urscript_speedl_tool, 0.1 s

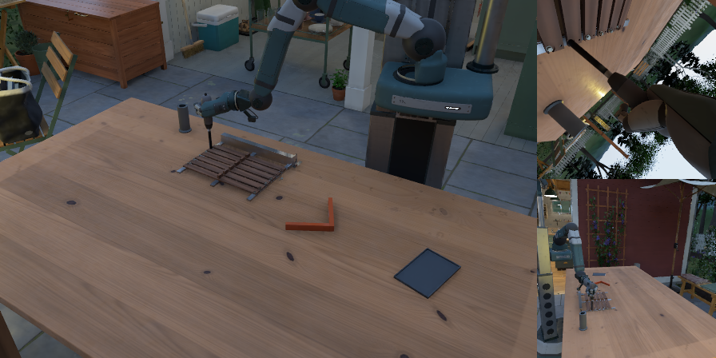R -245 723 1544, -62 14 77, -76 13 -64, 0, tips 35 63 103, 20 37 68, 6 35 70. Base. Camera 880, -1 55 83, 100 1 0

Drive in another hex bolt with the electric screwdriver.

speedl(in_tool([-0.018, 0.021, -0.013, -0.02, -0.11, -0.10]), a=5)
rq_move(255)
set_thumb([0.000, 0.000, 0.000])
set_index([0.000, 0.000, 0.000])
set_middle([0.000, 0.000, 0.000])
set_base([0.000, 0.000, 0.00])
